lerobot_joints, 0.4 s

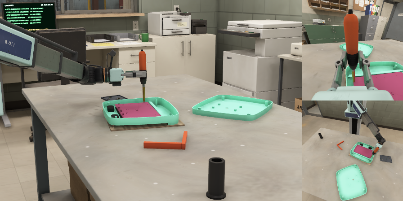R joints -47 71 160 160 -100 -69 -74, 767 447 151, 93 -36 2, -36 -93 10, 29. Torso joints 675. Base. Camera 56 -1239 473, 40 89 -23, 91 -41 -1
{"j1.pos": -46.6, "j2.pos": 70.6, "j3.pos": 159.8, "j4.pos": 159.8, "j5.pos": -99.7, "j6.pos": -69.1, "j7.pos": -74.4, "grip.pos": 31, "t1.pos": 675.0, "forward.pos": 0.0, "left.pos": 0.0, "turn_left.pos": 0.0}

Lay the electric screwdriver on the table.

{"j1.pos": -46.7, "j2.pos": 70.6, "j3.pos": 161.5, "j4.pos": 161.5, "j5.pos": -99.5, "j6.pos": -69.2, "j7.pos": -76.2, "grip.pos": 0, "t1.pos": 674.9, "forward.pos": 0.0, "left.pos": 0.1, "turn_left.pos": 0.0}
